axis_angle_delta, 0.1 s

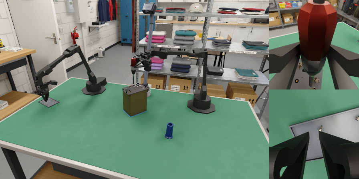R 406 -692 808, -1 3 -100, -49 -87 -2, 14. L 251 -25 1105, 82 -49 -31, -51 -86 1, 33. Camera 1341 318 1507, -85 -26 -45, -29 96 0

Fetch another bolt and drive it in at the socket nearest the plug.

right position: -0.1 -1.4 -1.0; rotation: -0.93 -0.11 0.36 1.5; gripper: 1.4
left position: 0.0 0.0 0.0; gripper: 2.3
